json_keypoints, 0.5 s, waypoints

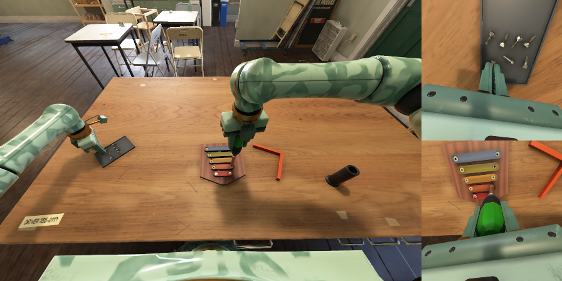R 423 -89 182, 1 0 -100, 17 -99 0, 34. L 511 476 15, 0 0 -100, -80 -60 0, 3. Base. Camera 166 -1 542, 60 -1 -80, -1 -100 0
{"right": {"points": [422.3, -89.4, 301.9, 418.4, -62.4, 182.0, 427.7, -115.8, 181.9]}, "left": {"points": [510.7, 476.5, 135.0, 501.5, 469.7, 15.0, 519.6, 483.2, 15.0]}, "base": [0.0, 0.0, 0.000]}

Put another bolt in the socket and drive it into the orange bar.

{"right": {"points": [422.2, -88.3, 294.8, 421.3, -78.1, 174.8, 424.7, -97.8, 174.7]}, "left": {"points": [510.3, 476.8, 137.4, 502.0, 470.7, 17.4, 518.0, 482.6, 17.4]}}
